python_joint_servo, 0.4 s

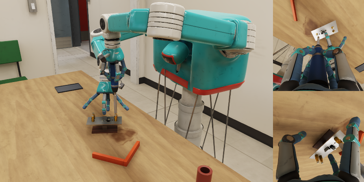R joints 69 37 -78 105 66 -64 21, 427 -41 824, 14 30 -94, 43 84 33, 85, tips 0 -49 123, 92 0 112, 0 49 123, -96 0 108. L joints 102 30 -82 95 -76 82 84, 404 12 987, -3 -2 -100, 100 0 -3, 22, tips 0 15 120, 19 0 121, 0 -20 122, -17 0 122. Torso joints 425. Base. Camera 712 886 1315, -39 -84 -38, -91 42 1
right.servo_j([1.209, 0.643, -1.356, 1.839, 1.155, -1.116, 0.371])
right.gripper.move(0.085)
right.move_thumb(0.000, -0.049, 0.123)
right.move_index(0.092, 0.000, 0.112)
right.move_middle(0.000, 0.049, 0.123)
right.move_ring(-0.096, 0.000, 0.108)
left.servo_j([1.776, 0.531, -1.428, 1.665, -1.326, 1.424, 1.472])
left.gripper.move(0.022)
left.move_thumb(0.000, 0.015, 0.120)
left.move_index(0.019, 0.000, 0.121)
left.move_middle(0.000, -0.020, 0.122)
left.move_ring(-0.017, 0.000, 0.122)
torso.move(0.425)
base.move(0.000, 0.000, 0.000)

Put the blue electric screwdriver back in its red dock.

right.move_index(0.096, 0.000, 0.108)
left.servo_j([1.775, 0.530, -1.429, 1.665, -1.327, 1.423, 1.472])
left.gripper.move(0.007)
left.move_thumb(0.000, -0.010, 0.103)
left.move_index(-0.019, 0.000, 0.090)
left.move_middle(0.000, 0.019, 0.089)
left.move_ring(0.021, 0.000, 0.089)
